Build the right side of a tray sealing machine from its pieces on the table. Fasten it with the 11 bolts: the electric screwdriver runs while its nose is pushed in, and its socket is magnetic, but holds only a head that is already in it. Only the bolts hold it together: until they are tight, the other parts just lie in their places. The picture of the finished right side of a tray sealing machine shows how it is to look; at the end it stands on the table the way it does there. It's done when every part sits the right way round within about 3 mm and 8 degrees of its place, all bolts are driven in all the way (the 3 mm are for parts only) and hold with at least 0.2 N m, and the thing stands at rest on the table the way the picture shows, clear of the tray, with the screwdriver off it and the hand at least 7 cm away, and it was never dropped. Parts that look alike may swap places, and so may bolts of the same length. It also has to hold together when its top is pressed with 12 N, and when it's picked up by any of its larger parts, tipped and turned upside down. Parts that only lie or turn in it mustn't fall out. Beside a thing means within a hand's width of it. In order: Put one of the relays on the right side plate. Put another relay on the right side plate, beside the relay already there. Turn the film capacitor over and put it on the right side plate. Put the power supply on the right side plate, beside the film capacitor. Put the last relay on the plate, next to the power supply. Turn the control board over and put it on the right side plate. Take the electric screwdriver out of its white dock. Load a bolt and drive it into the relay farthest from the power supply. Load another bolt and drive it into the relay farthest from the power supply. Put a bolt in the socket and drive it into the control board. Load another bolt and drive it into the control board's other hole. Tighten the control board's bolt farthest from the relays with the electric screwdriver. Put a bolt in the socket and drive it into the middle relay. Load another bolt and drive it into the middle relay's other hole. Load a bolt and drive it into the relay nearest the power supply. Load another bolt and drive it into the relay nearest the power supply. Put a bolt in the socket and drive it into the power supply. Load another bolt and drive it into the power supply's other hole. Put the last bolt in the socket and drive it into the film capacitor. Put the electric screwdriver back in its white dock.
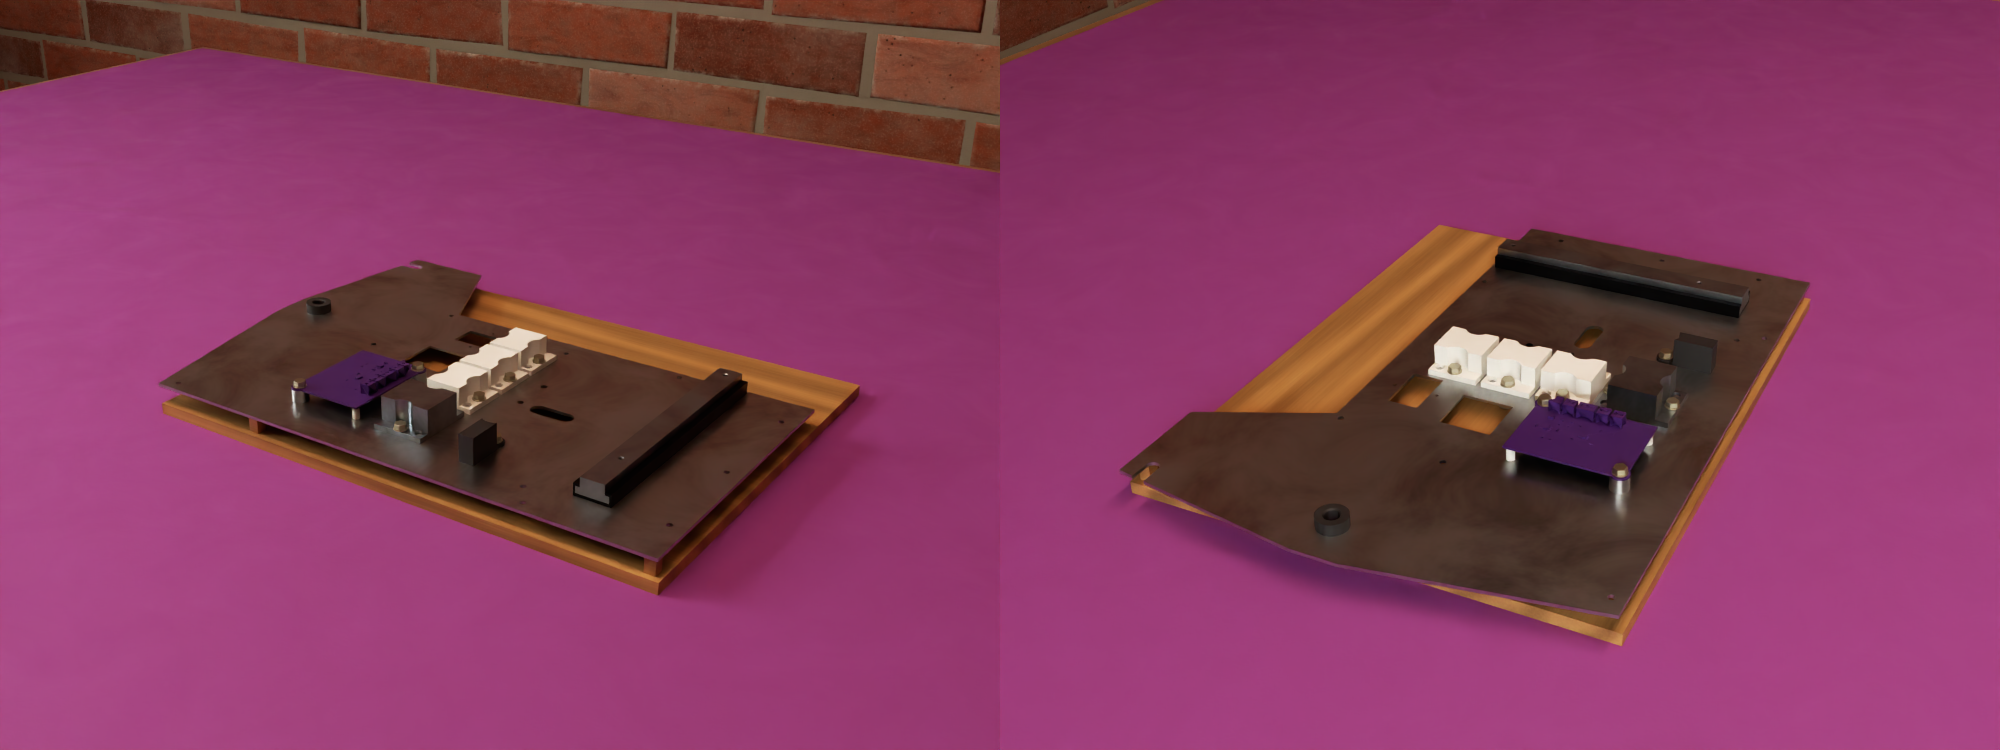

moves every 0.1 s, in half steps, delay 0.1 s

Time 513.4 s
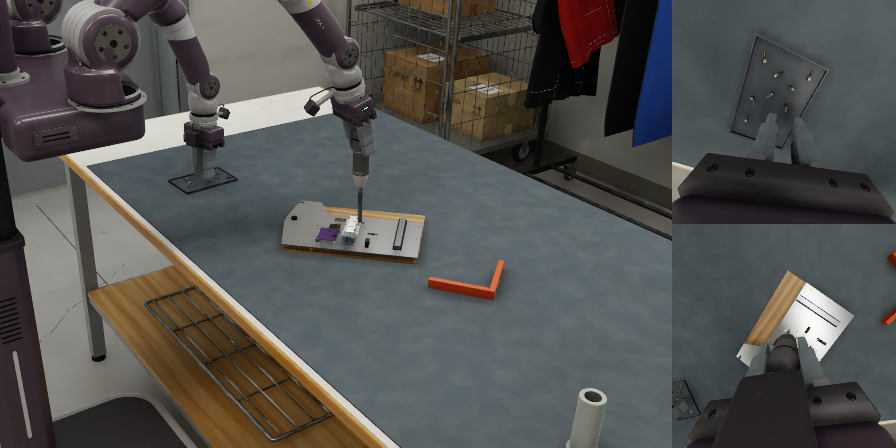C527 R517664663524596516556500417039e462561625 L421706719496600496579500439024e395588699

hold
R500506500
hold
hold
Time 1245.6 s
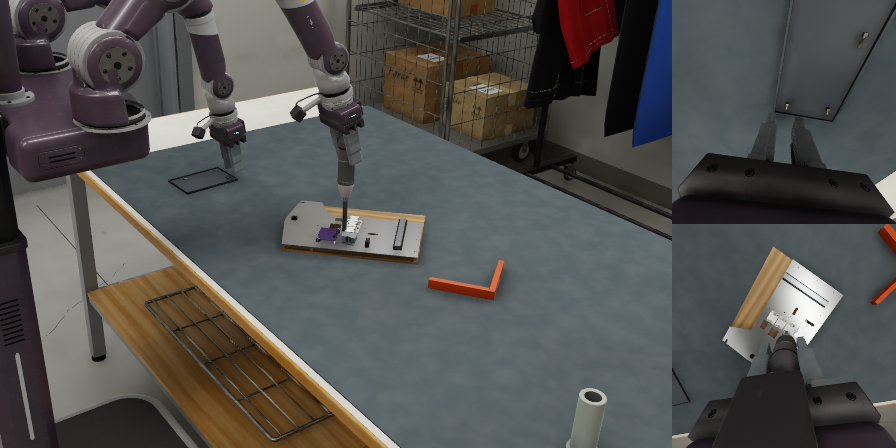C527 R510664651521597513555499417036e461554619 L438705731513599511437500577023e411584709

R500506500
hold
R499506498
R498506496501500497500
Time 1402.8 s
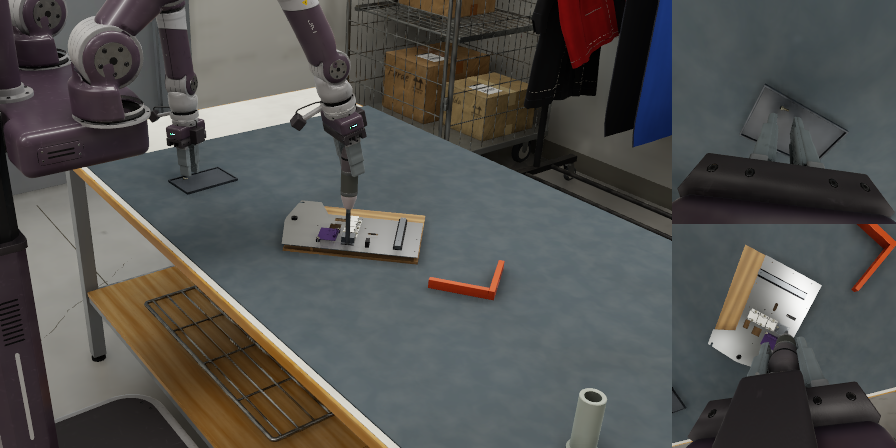C527 R511665638523597511546499411036e463552613 L411706724504600497550501586021e397582714

L493508499
R497508497 L493508499
L496506500
L497508499500500500503
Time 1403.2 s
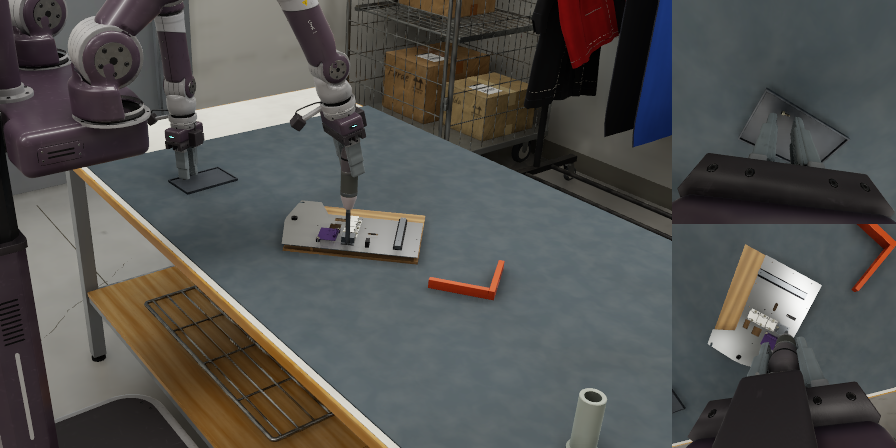C527 R511665638523597511546499411036e463552613 L410709724504600497548501588022e397583714

R499506498 L499510498
L500510500500500500497
L499508498
R497508497 L497504499
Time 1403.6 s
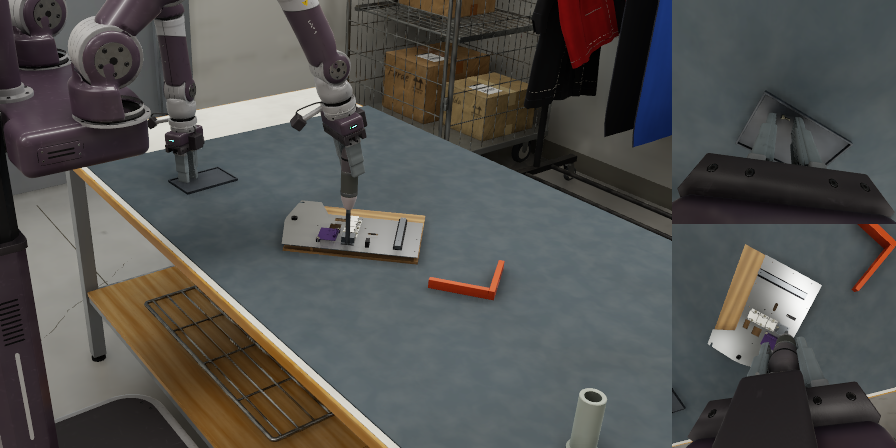C527 R511665638523597511546499411036e463552613 L410711725504600497548501588022e397585714

L499498498
hold
hold
hold
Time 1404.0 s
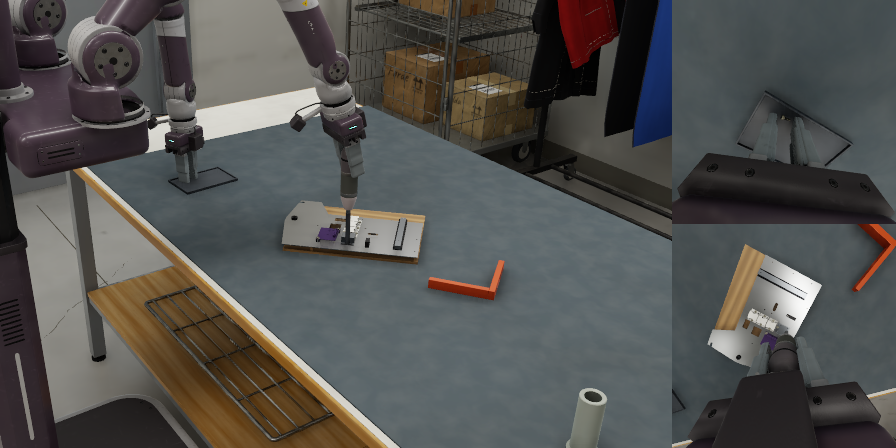C527 R511665638523597511546499411036e463552613 L410711725504600497548501588022e397586714

L499498498500500500503
hold
L499498498500500500497
hold
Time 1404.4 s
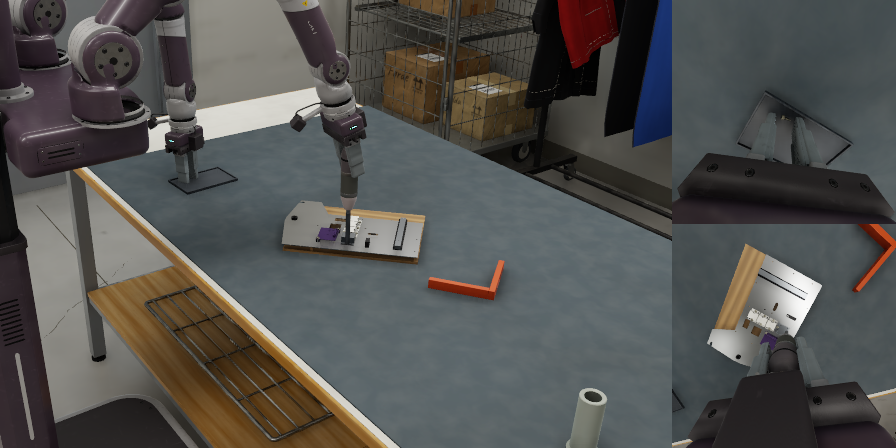C527 R511665638523597511546499411036e463552613 L410711724504600497548501588025e397586714

hold
L499500498501500497497
R499508498
L497498499500500500497
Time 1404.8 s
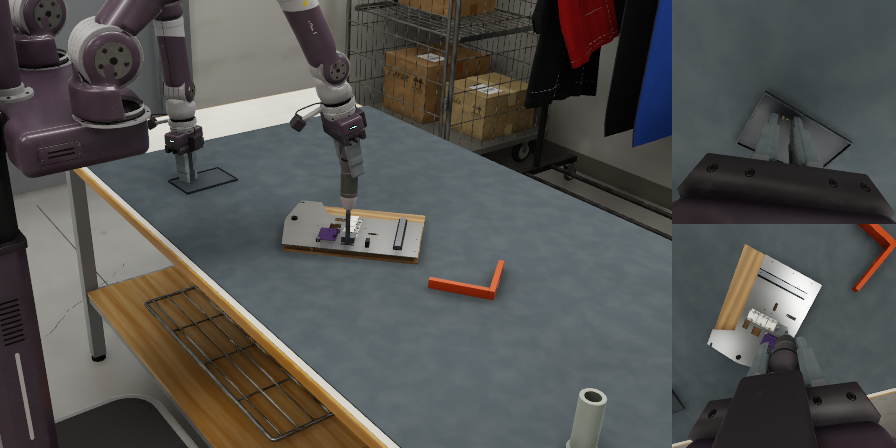C527 R511665638523597511546499411036e463552613 L410711724505600497548500588019e396586714

hold
L500498500500500500497
hold
L499500498500500500497
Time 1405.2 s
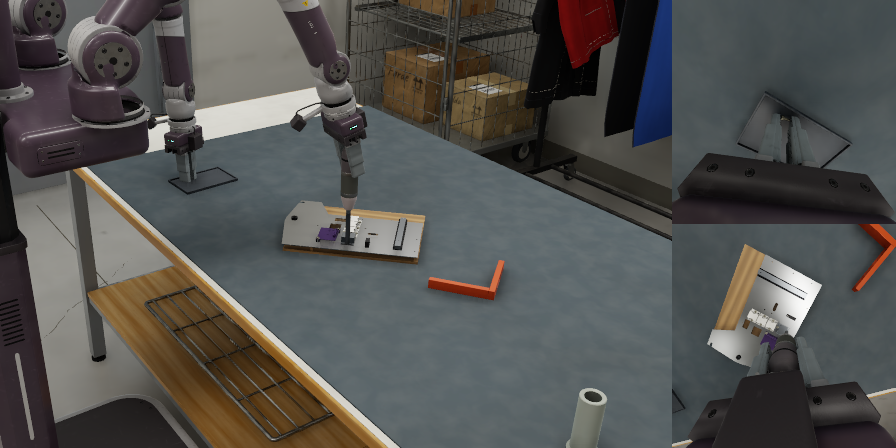C527 R511665638523597511546499411036e463553613 L410711725505600497548500588013e396586714

hold
hold
hold
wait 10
L501494497
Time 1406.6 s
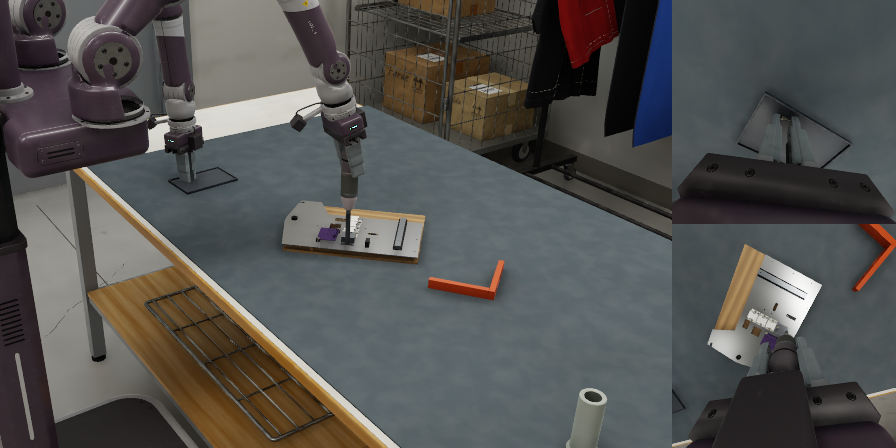C527 R511665638523597511546499411036e463553613 L410711725505600497548500588013e396586714

L501486497
L504484494500500500497
L511488486
L499500498500500500497
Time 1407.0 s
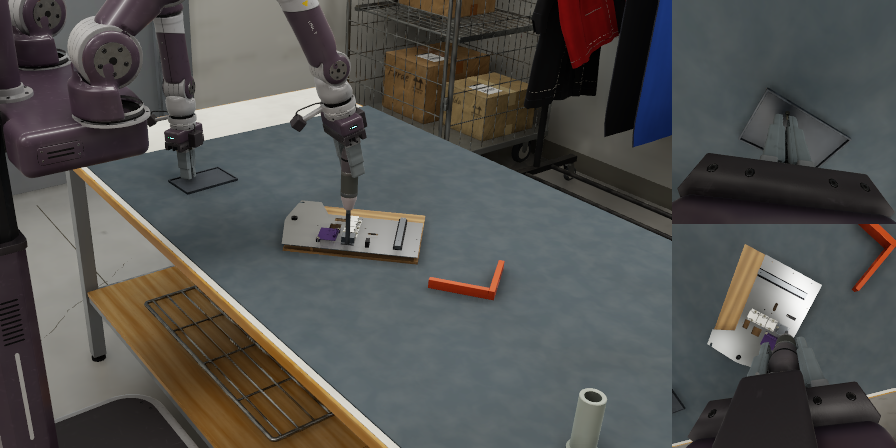C527 R511665638523597511546499411036e463553613 L410708724505600497548500588005e396584713

hold
L495500504
hold
hold
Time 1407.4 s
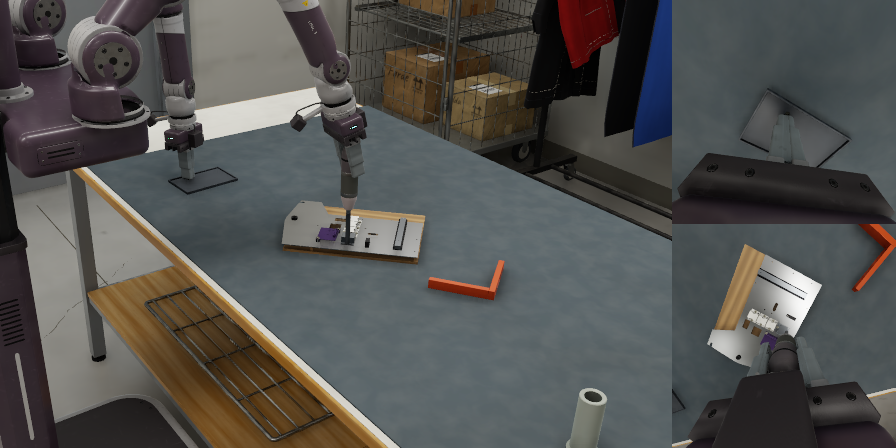C527 R511665638523597511546499411036e463553613 L410709724505600497548501588000e396584713

hold
L501498497500500500512
L499492498
L499486498500500500511
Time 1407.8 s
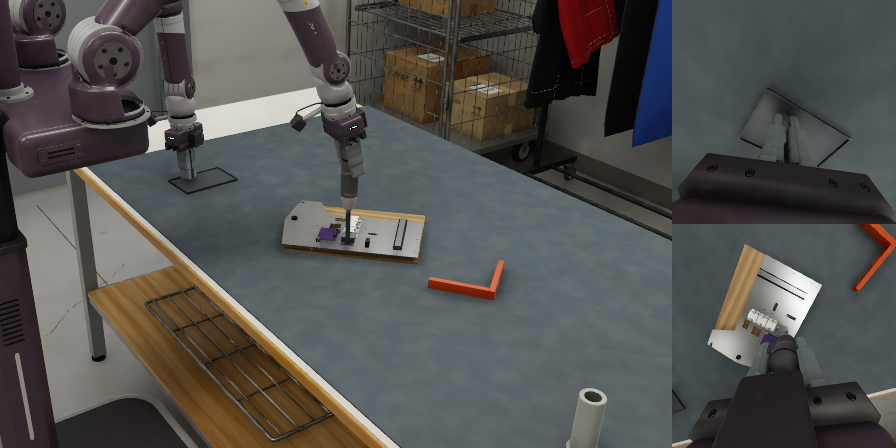C527 R511665638523597511546499411036e463553613 L410708724504600497548501588012e396583713

L500486500
L500488500
hold
hold
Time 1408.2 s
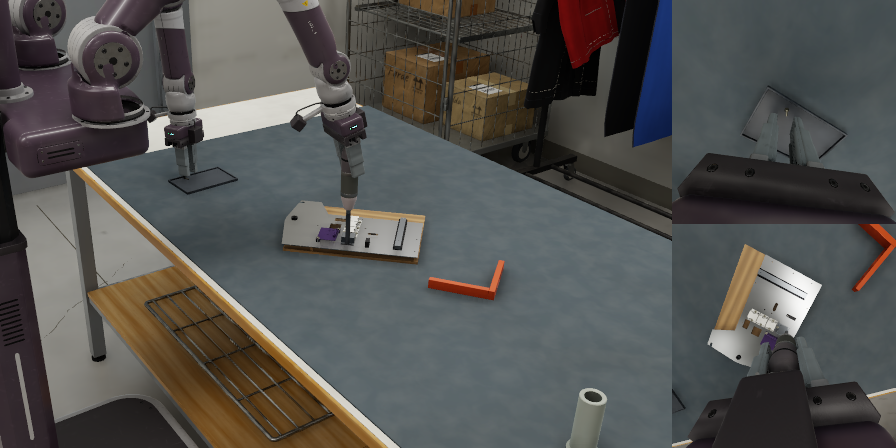C527 R511665638523597511546499411036e463553613 L410706724505600497548500588020e396581713

L499498498
hold
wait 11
L499498498500500500504
L502498499500496500500
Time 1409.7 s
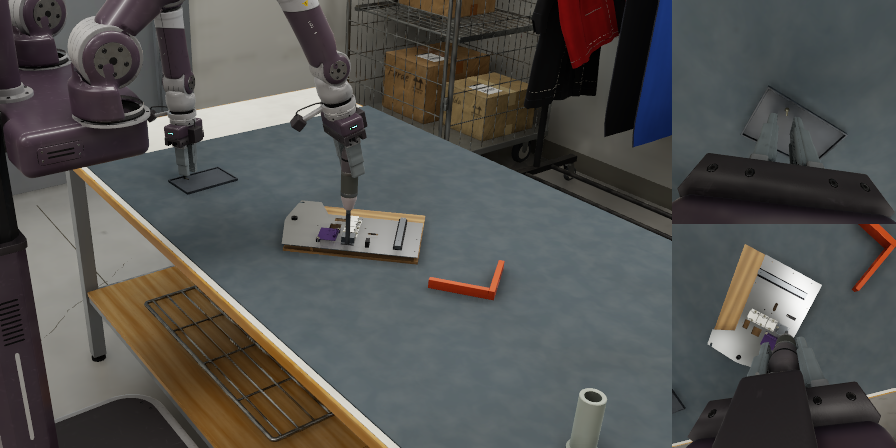C527 R511665638523597511546499411036e463553613 L410706724504600497548501588022e396581713

L504500500500490500500
L506500499500486500500
L507498501502484499500
L507498501502486499500
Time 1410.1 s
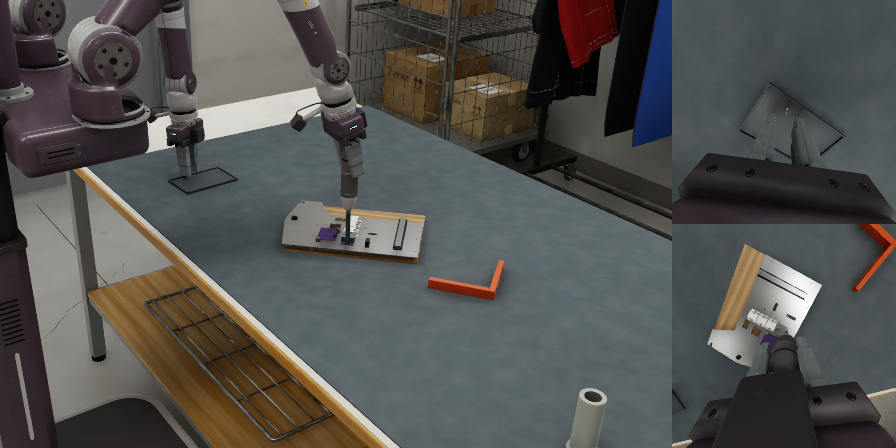C527 R511665638523597511546499411036e463553613 L411706724505600497541501591024e397581713

R497508497 L506498499500490500500
hold
hold
hold
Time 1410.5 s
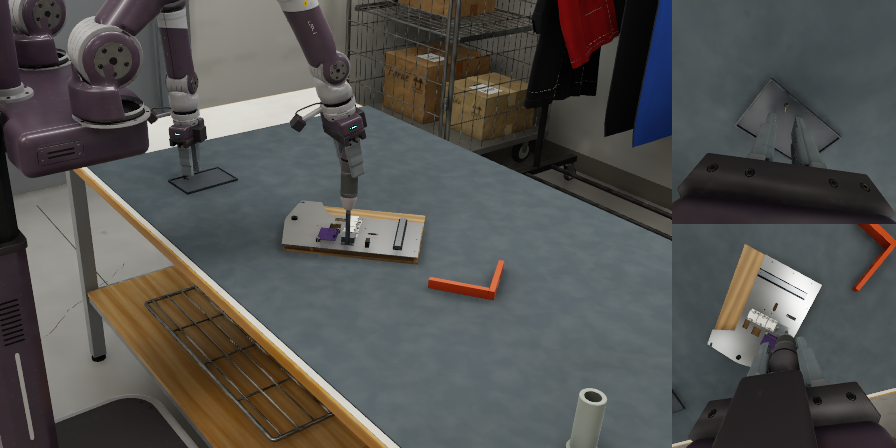C527 R511665638523597511546499411036e463552613 L412706724505600498536501593024e398581713

hold
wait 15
L499500498500500500486
L497502499500498500500
L498506501500494500500
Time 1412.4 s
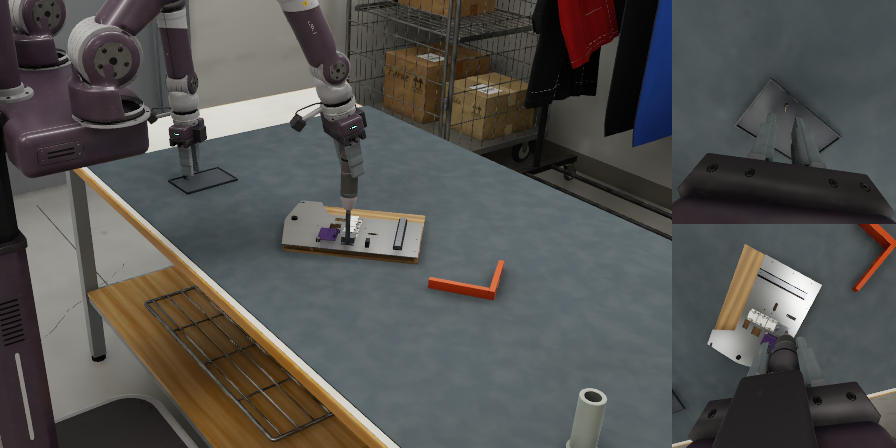C527 R511665638523597511546499411036e463552613 L412706724505600498536501593023e398581713

L496508502500492500500
L496508502500492500500
L497510499502492499500
L497510499502492499500
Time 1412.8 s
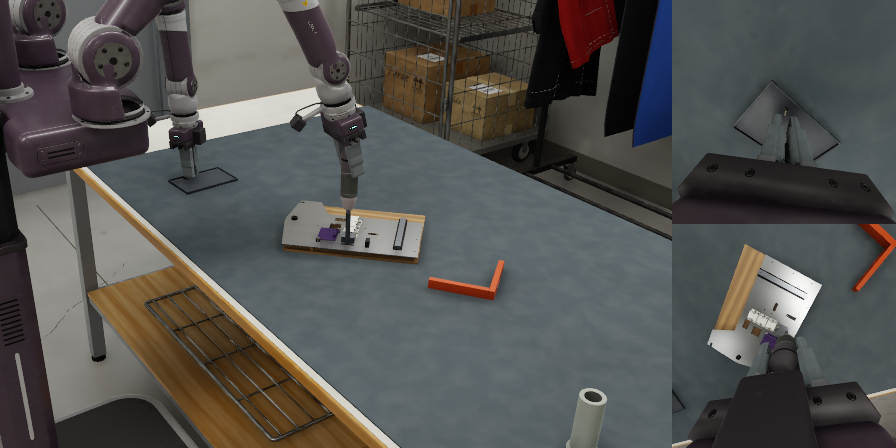C527 R511665638523597511546499411036e463552613 L412708725505600498531501595010e398583714

L499510498500494500503
L499510498
L499508498500500500495
L499506498
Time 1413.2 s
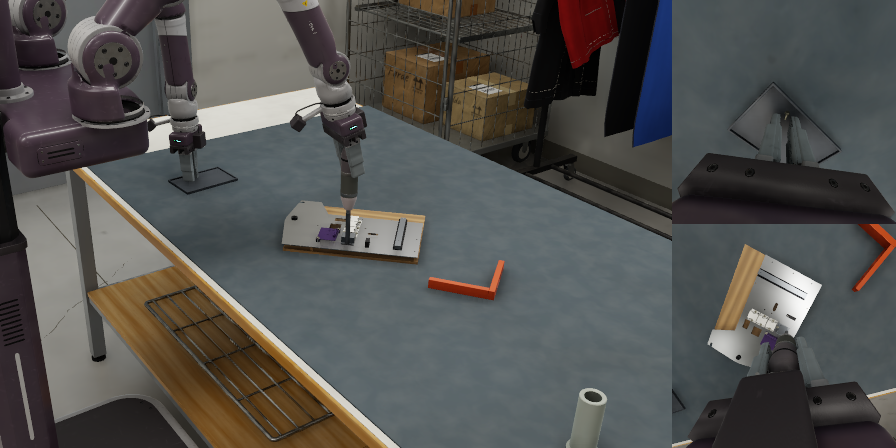C527 R511665638523597511546499411036e463552613 L411710725505600498527500596013e398585714

L499498498
hold
hold
hold
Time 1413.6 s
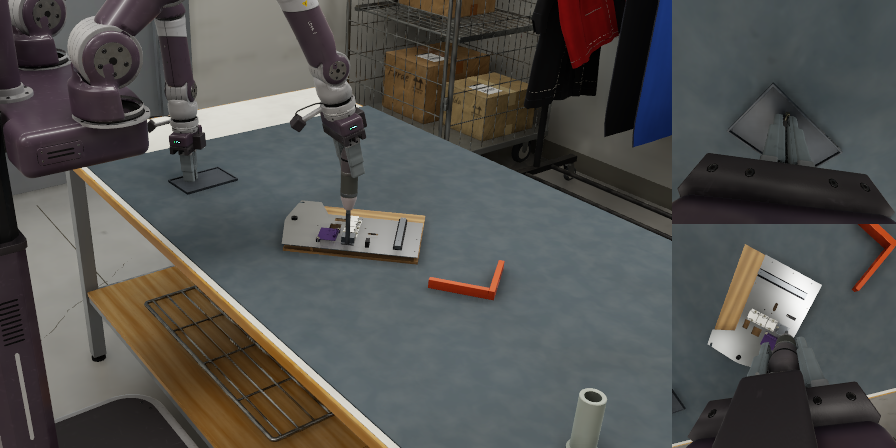C527 R511665638523597511546499411036e463552613 L411711725505600498527500596007e398586714

hold
hold
L499498498500500500493
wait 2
L500500500
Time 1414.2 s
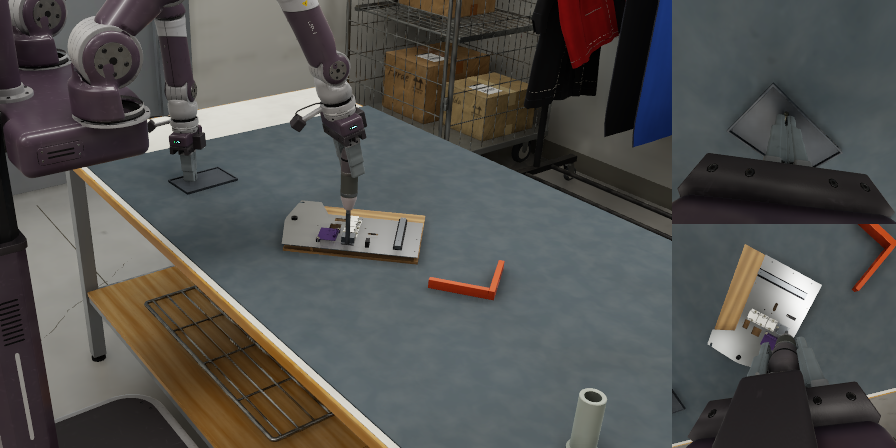C527 R511665638523597511546499411036e463552613 L411711725505600498527501596002e397586714

hold
hold
hold
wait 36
R497500499 L499488498
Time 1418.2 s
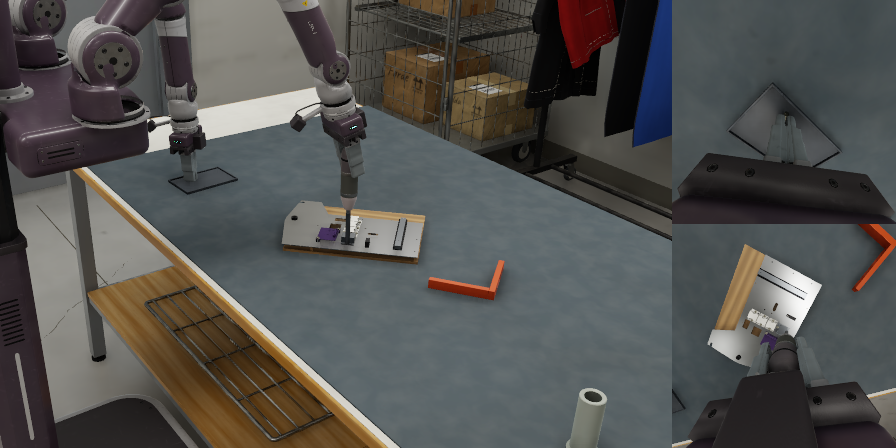C527 R511665638523597511546499411036e463552613 L411711725505600498527500596002e398586714

R497488499 L499468498
R497480497 L501446497500498500500
R497472497 L501428493497494499500
R497458497 L507440481494480496500
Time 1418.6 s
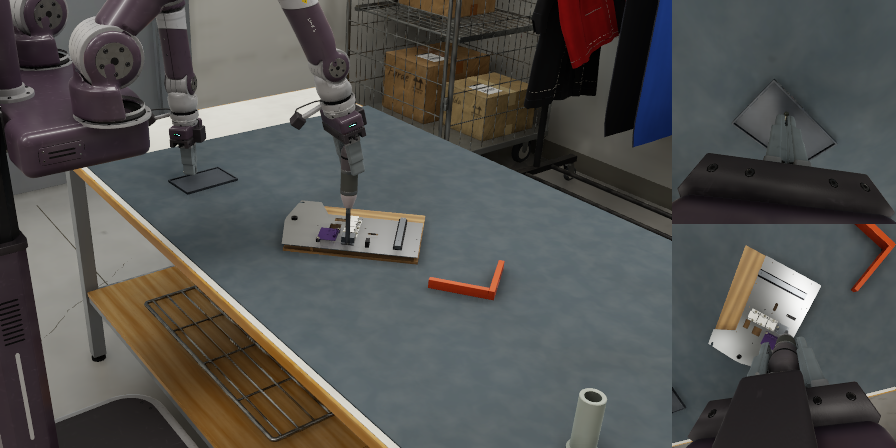C527 R511664638523597511546499411036e462551613 L412704725505600498526500596002e397579713

R495452498 L516472468486458493500
R478454506504494505500 L524492461481446493500
R454464515512486512500 L528498461479442492500
R434474519518482516500 L528498461477442493500
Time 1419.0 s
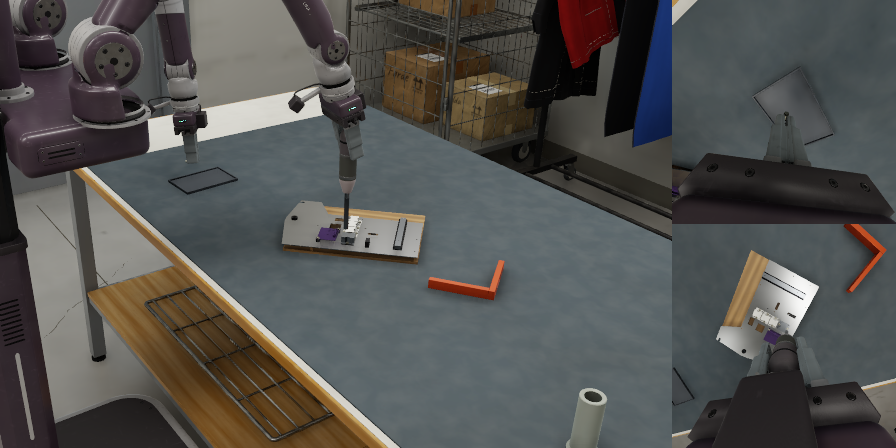C527 R509655638521597513548501412036e459544611 L415697719510599492499508600002e396572710

R424478522521480517500 L525496460475442494500
R420480523524478518500 L526496461476442496500
R420482523525478517500 L527498463475442498500
R423482524525480515500 L528498461473444499500
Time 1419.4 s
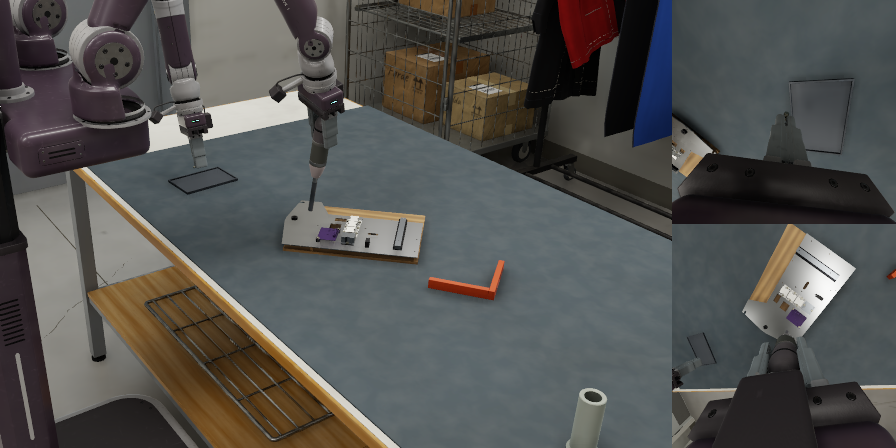C527 R494650643506595529558520421036e453540607 L421696711519596482458525587002e396574707

R425482523525480515500 L529498462471444500500
R429486524524482513500 L527498463470444503500
R437492525518484511500 L526498461469446503500
R446502527512490508500 L527496459467446504500
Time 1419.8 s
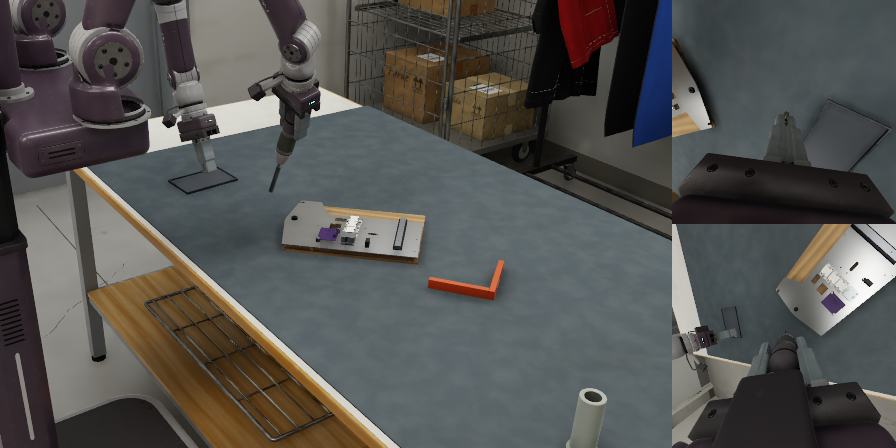C527 R477647649490588547566541437036e448539605 L429696701528591471423540550002e399576706

R457512531506496504500 L526496461465448505500
R469516528503498503500 L526496461466448507500e518514505
R480510518 L526496461465450510500
R488506508 L525496460463450510500
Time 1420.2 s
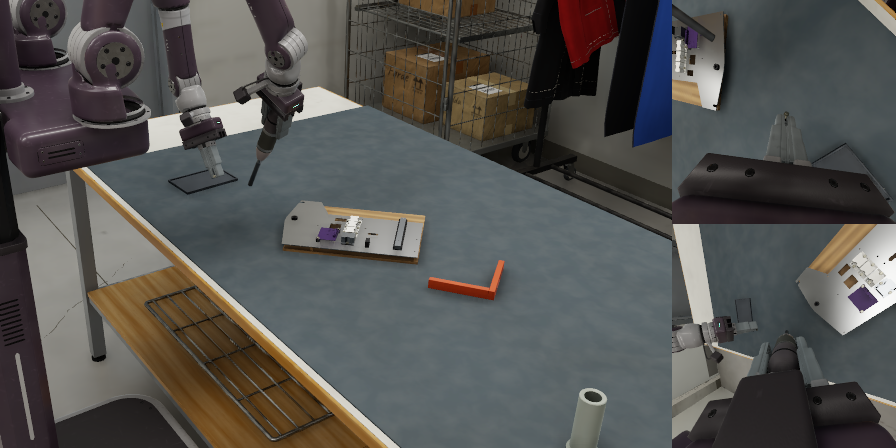C527 R469650655486585550567545441036e447541608 L434695694536585462410543512002e401578706

L525496458461452511500
L525496458462452513500
L525496460460454514500
L526496461458456515500
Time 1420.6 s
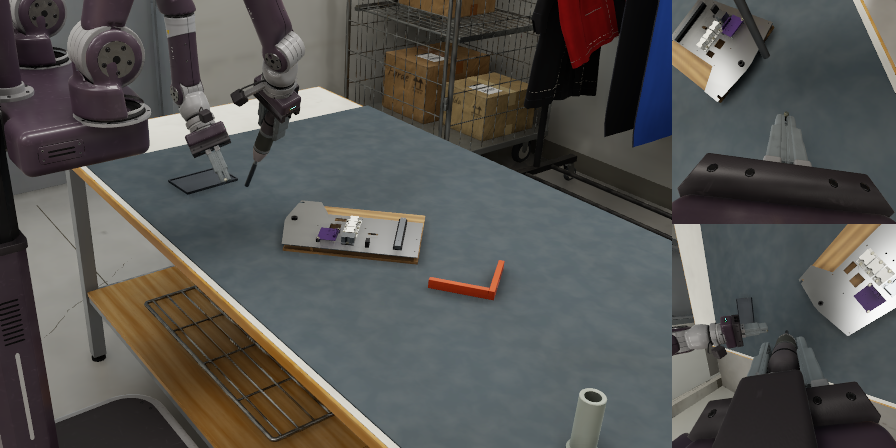C527 R468651656486585550567546442036e447542609 L441695684544577453411528463002e406583705

L525496464461460516500
L525502462466466513500
R497496499 L526510457474474510500
L525516462483484506500
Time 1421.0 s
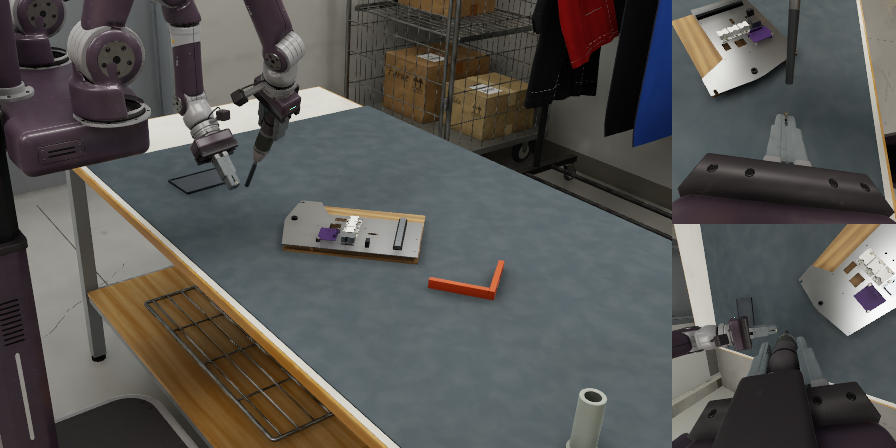C527 R468651657486585550567546442036e447542609 L447695677550568446424505435002e410588702

L516514473
L509508485498498501500
L501504493
hold
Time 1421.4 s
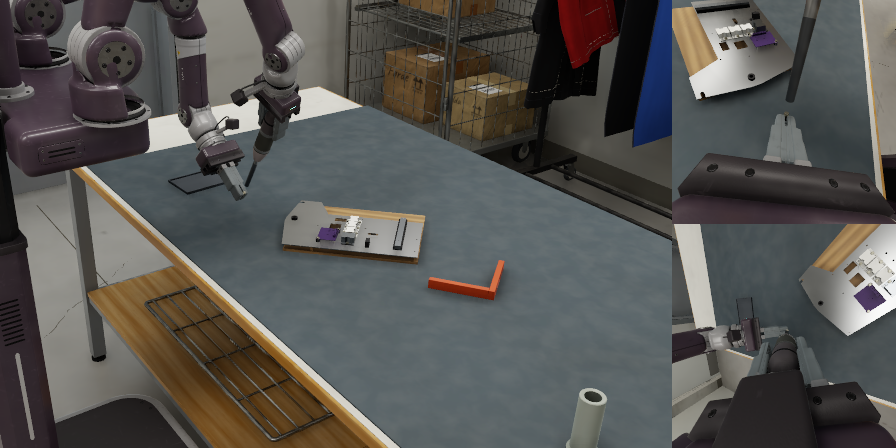C527 R468651657486585550567546442036e447542609 L450698672551566445427499432002e412591699

hold
hold
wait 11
R497500499
R497508499
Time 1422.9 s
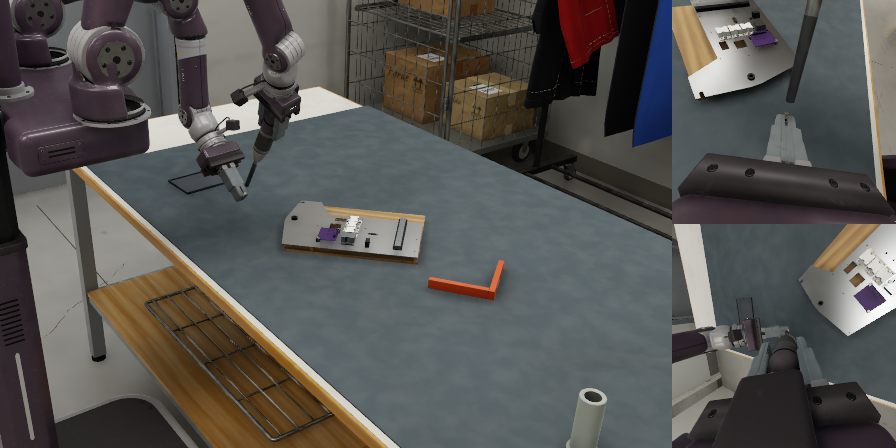C527 R468651657486585550567546442036e447542609 L450698672551566445427499431002e412591699

R497514499
R495514503
R493508503
R493504503 L497496499
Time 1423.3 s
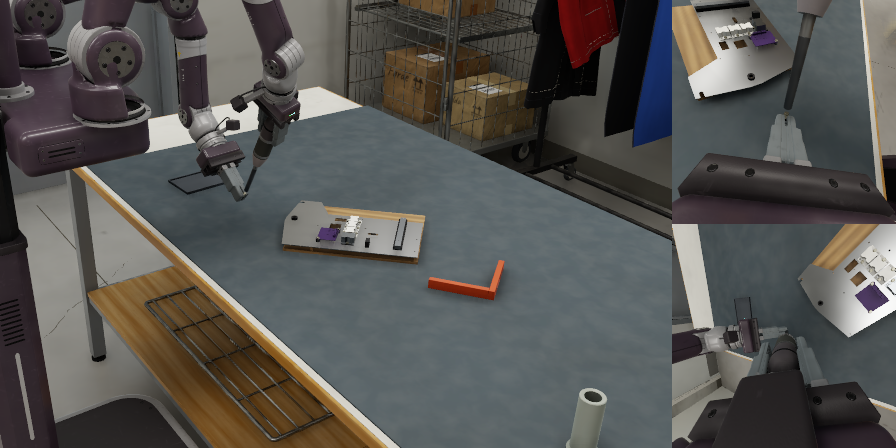C527 R468654657486585550567546442036e448544610 L450698672551566445427499431002e412591699

R494502501
R496502500
R498500501
hold
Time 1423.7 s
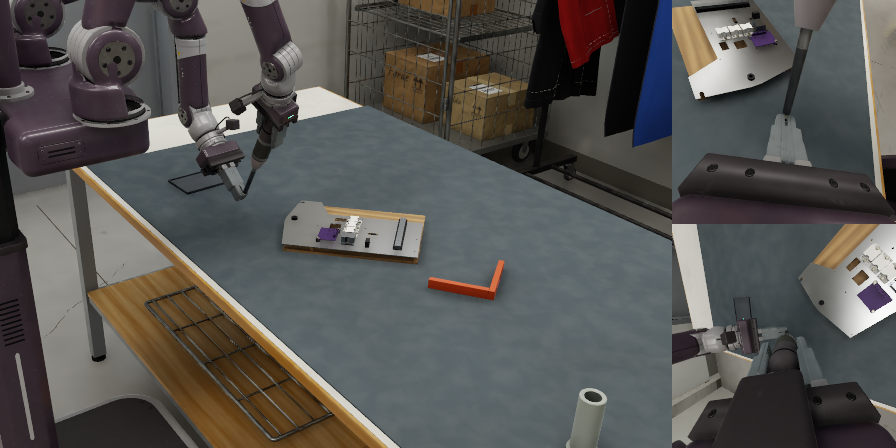C527 R467656658485585550567546442036e448545610 L450698671551566445427499431002e412591699

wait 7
R497496499
hold
R496498502
R496500502
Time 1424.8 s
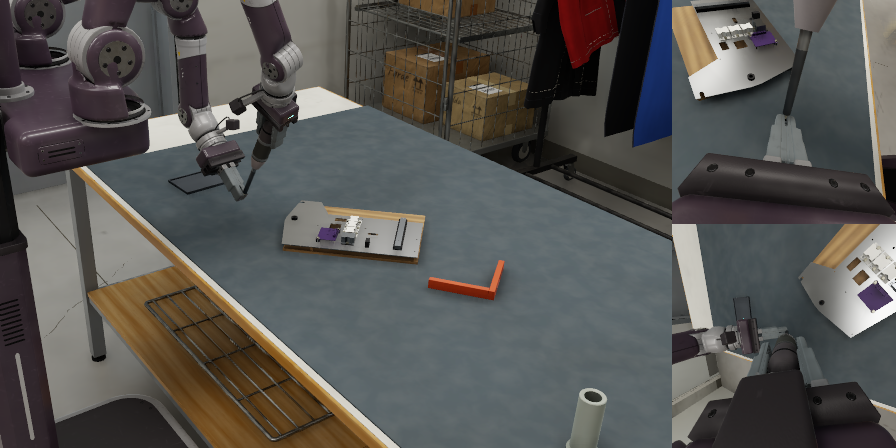C527 R467656658485585550567546442036e448545611 L450698671551566445427499431002e412591699

R496502502
R495504503
R495504503
hold
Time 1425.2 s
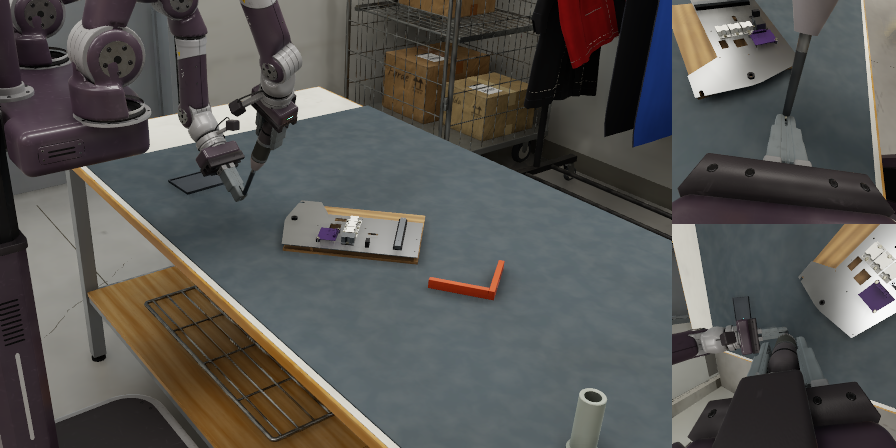C527 R466657658485586550567545442036e448546611 L450698672551567445427499431002e412591699

R496502502
hold
hold
R497498499
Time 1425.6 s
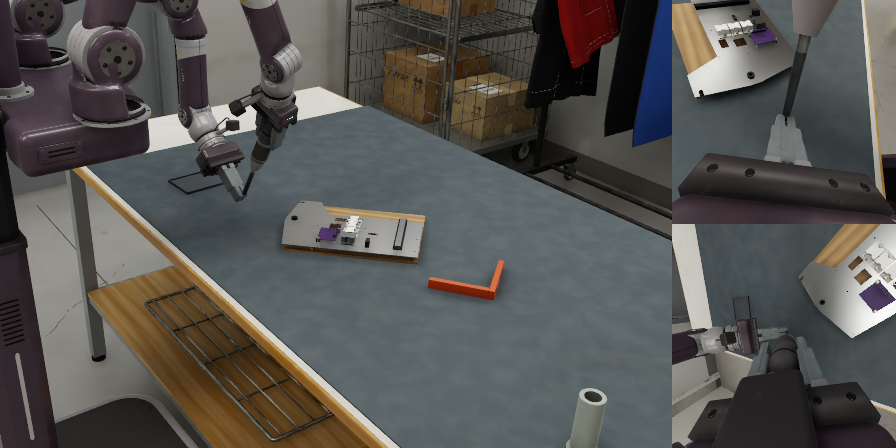C527 R466657658485586550567545442036e448546611 L450698672551567446427499431001e412591699

R499492498
hold
R498496501
hold
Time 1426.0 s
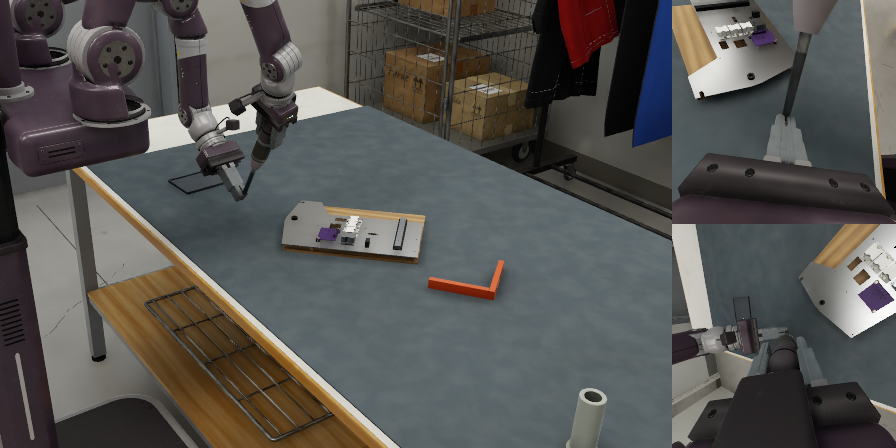C527 R466656658485586550567545442036e448546611 L450698672551567445427499431002e412591699

hold
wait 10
R498500501
R496502502
R496504502
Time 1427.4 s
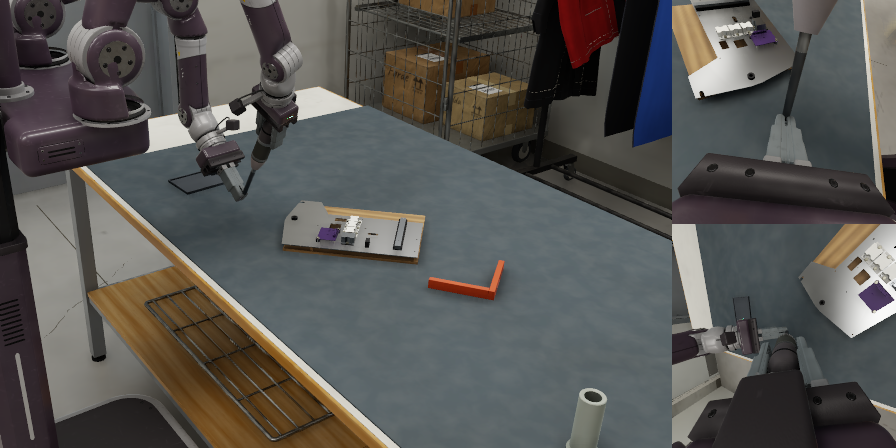C527 R466656658485586550567545442036e448546611 L450698672551567445427499431002e412591699

R496506502
R496504502
hold
hold
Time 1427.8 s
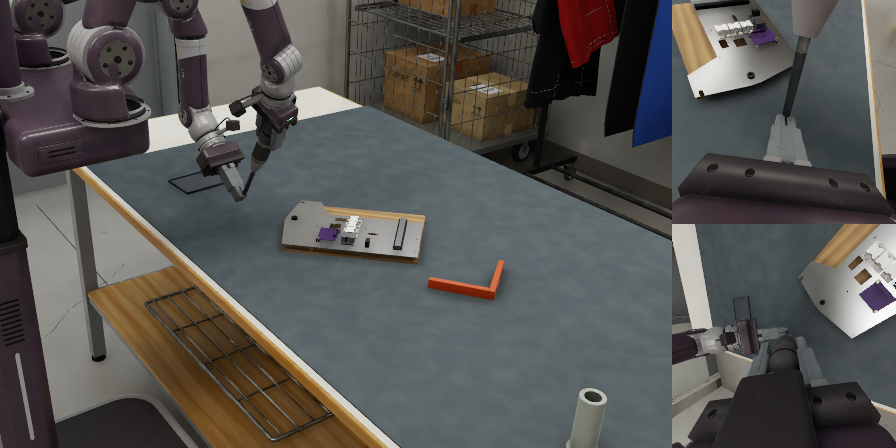C527 R466657658485585550567546442036e448546611 L450698672550567446427499431001e412591699

hold
R497498499
R499494498
hold
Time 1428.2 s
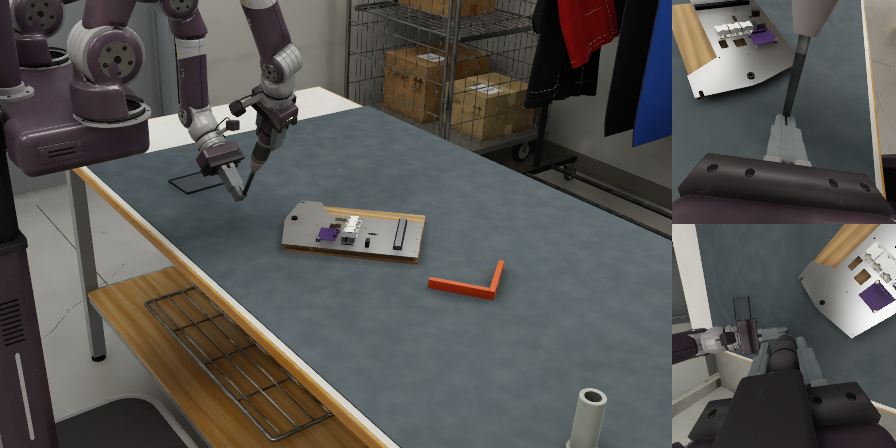C527 R467657658485585550567546442036e448546611 L450698672551567445427499431002e412591699

R498498501
R498498501
hold
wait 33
L499498498499500498514
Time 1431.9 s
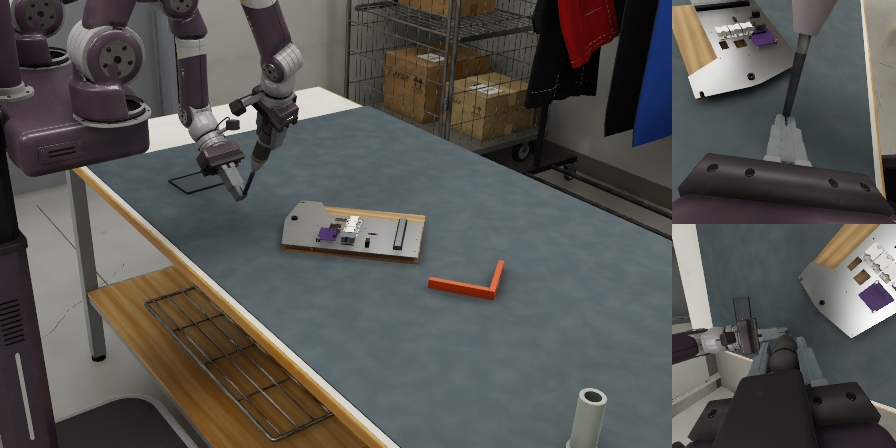C527 R467656658485585550567546442036e448546611 L450698672551567445427499431002e412591699

L499498498499500498508
hold
hold
hold
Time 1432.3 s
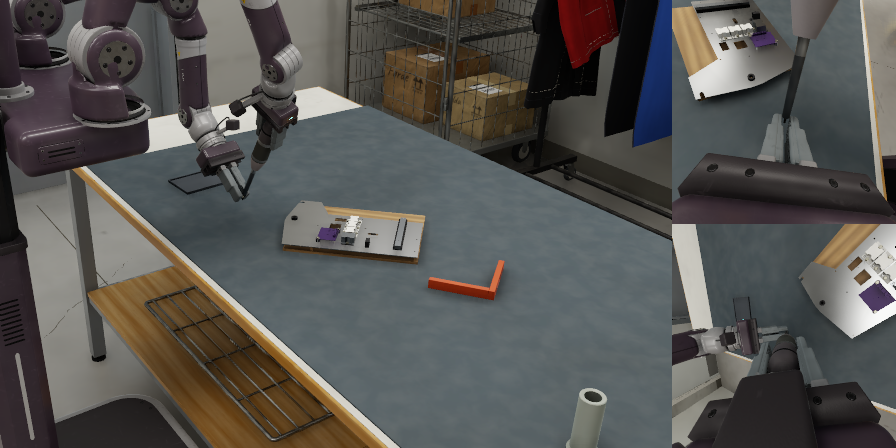C527 R467657658485585550567546442036e448546611 L450698671551566445427499431010e412591699

hold
R501490497
R504482494
R506476493
R505478491
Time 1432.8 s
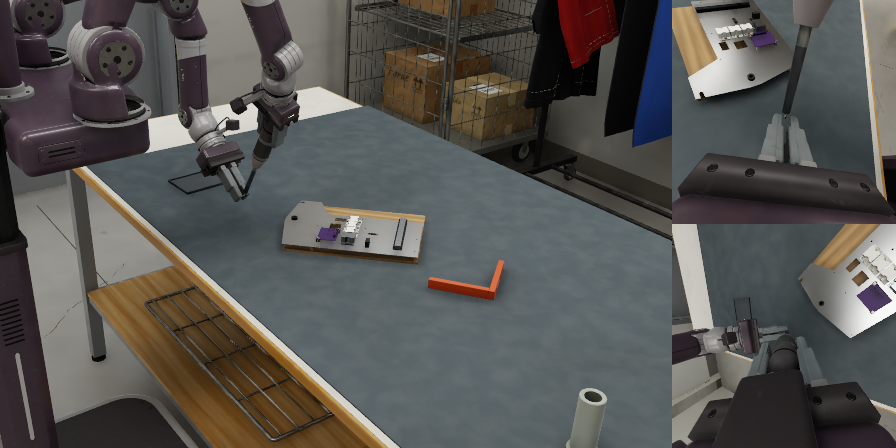C527 R468654657486585550567546442036e448544610 L450698671551566445427499431009e412591699

R503484492
hold
hold
hold
hold
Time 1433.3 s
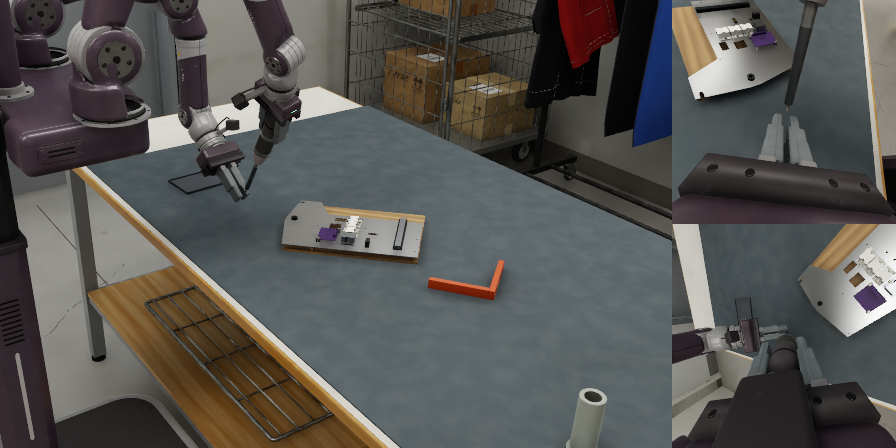C527 R468653657486585550567546442036e447543609 L450698671551566445427499431009e412591699

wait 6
L497498499500500500506
hold
L498498501500500500508
L491492509
L482482519502500499506
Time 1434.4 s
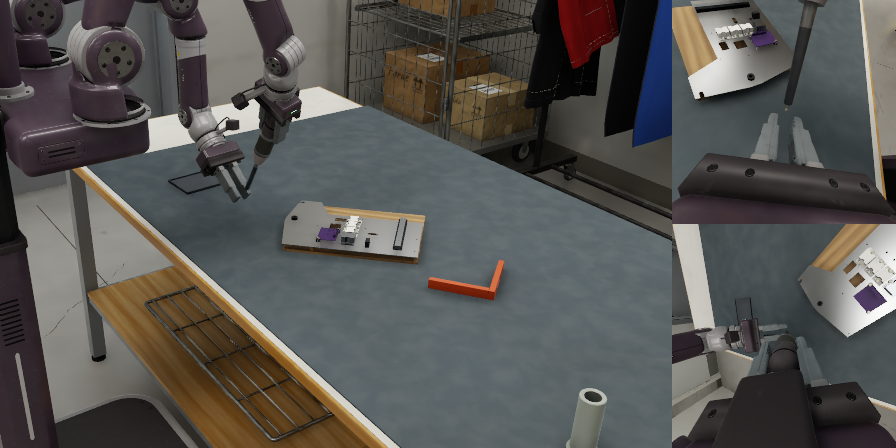C527 R468653657486585550567546442036e447543609 L450698672551566445427499431019e411591700

R508490494 L474476530510508498500
R524482489 L472476539520516495500
R541480483497502499500 L474478545531524495500
R554484479494506496500 L480480549541532494504
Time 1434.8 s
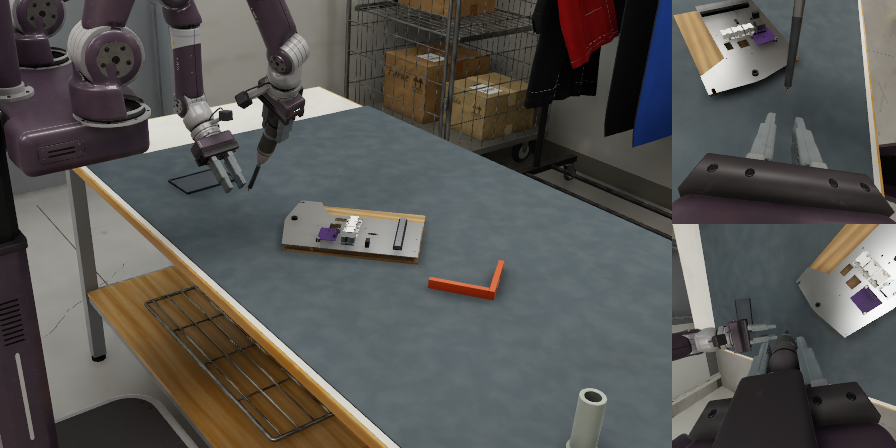C527 R471651656485585550567546442036e448542608 L445693678550569447424506436025e408585703

R565490479489510494500 L484480551544538495500
R572498476483514492500 L484480551542540496500
R575502477482516489500 L482484552542542496500
R573504477481518487500 L480484553541544499504
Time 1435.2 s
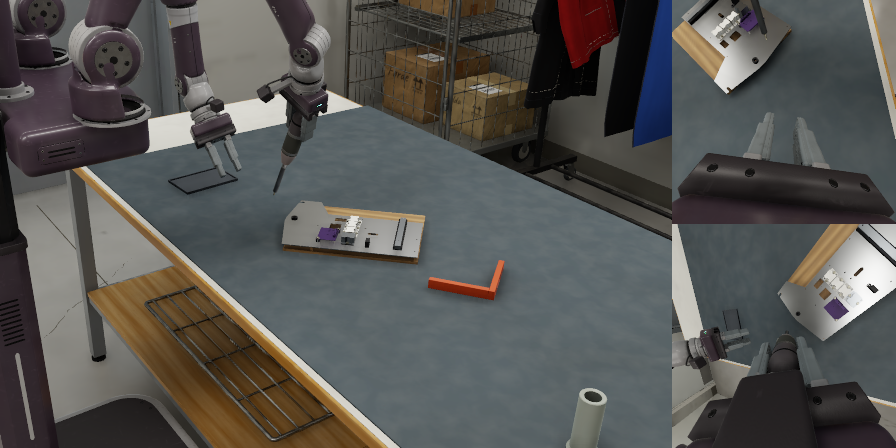C527 R485650651492590543565538434036e453542607 L442689689541582459411526463029e405575704

R573502477481518487500 L480482553540546501500
R573502477481518487500 L482480552539546504500
R574502479481518487500 L482480552537546505500
R577504480482520484500 L480480551536548506504
